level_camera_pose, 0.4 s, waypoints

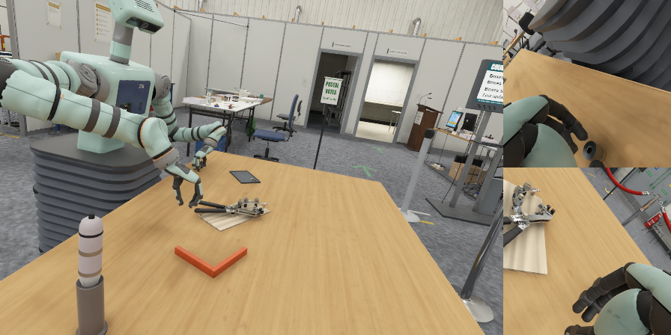R -127 338 691, 0 100 0, 100 0 5, 14, tips 13 26 104, 20 52 106, 5 53 105. L -183 441 1251, 0 100 0, 42 1 91, 15, tips 14 -19 91, 14 -59 92, 5 -36 62. Base. Camera 449, 4 30 95, 99 -14 0
R468584423500600500600500505014t500500500i500500500m500500500 L454610563500600500542501591015t500500500i500500500m500500500 B500500500

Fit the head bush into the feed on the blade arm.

R468584423500600500600499505014 L454611563500600500541500591014i500502500m500500499 B500501500
